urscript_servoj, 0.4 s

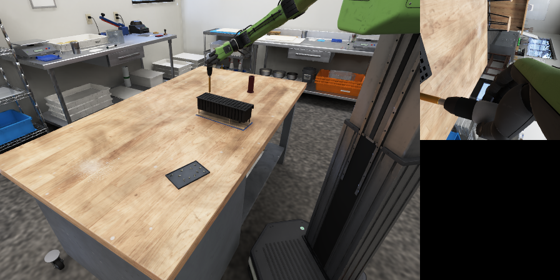R joints -26 68 47 46 -3, 360 -700 284, 66 -53 -53, 62 78 -1, 28, tips 15 23 124, 24 66 125, 6 65 125, -10 43 56. Torso joints 903. Base. Camera 558 554 606, -13 -83 -54, -99 16 0
servoj([-0.4619, 1.1839, 0.8226, 0.7944, -0.0554])
rq_move(181)
set_thumb([0.015, 0.023, 0.124])
set_index([0.024, 0.066, 0.125])
set_middle([0.006, 0.065, 0.125])
set_ring([-0.010, 0.043, 0.056])
set_torso([0.903])
set_base([0.000, 0.000, 0.0000])

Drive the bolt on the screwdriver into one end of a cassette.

servoj([-0.4582, 1.1779, 0.8260, 0.7793, -0.0564])
rq_move(220)
set_thumb([0.017, 0.043, 0.118])
set_index([0.022, 0.055, 0.122])
set_middle([0.006, 0.059, 0.123])
set_base([0.000, 0.000, -0.0001])
